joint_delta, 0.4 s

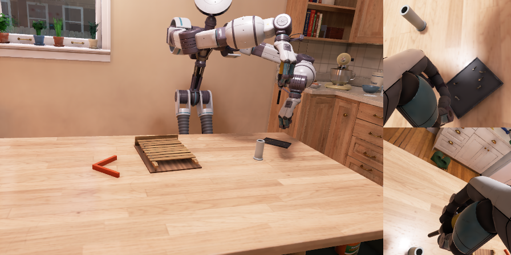R joints 108 8 -73 67 51 -96 65, 883 79 381, -14 -3 -99, 96 -25 -13, 19, tips 22 39 153, 34 78 154, 9 80 154. L joints 89 55 -82 97 77 -69 -14, 682 291 102, -20 36 -91, -52 75 41, 0, tips 24 -51 132, 28 -64 135, 9 -55 80. Torso joints 490. Base. Camera 2050 -702 539, -91 30 -29, 29 96 8

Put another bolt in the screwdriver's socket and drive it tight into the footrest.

R500500500500500499500485t500523492i498492497m500486494 L504452499418590437300500t500497499i500504498m500500500
